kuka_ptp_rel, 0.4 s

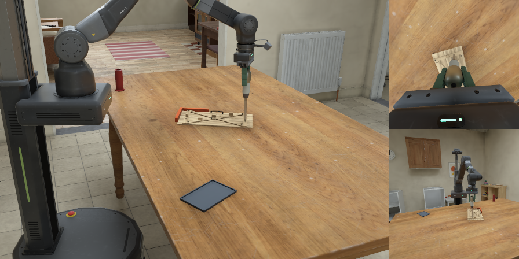R joints -14 60 57 -1 61 35, 712 89 948, 5 -1 -100, -35 -94 -1, 34. Torso joints 537. Base. Camera 452 -1508 1420, 3 92 -39, 100 -3 0

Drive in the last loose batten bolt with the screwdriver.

PTP_REL {A1 0.01, A2 0.48, A3 0.06, A4 -0.01, A5 -0.55, A6 0.00}
GRIP(1.4)
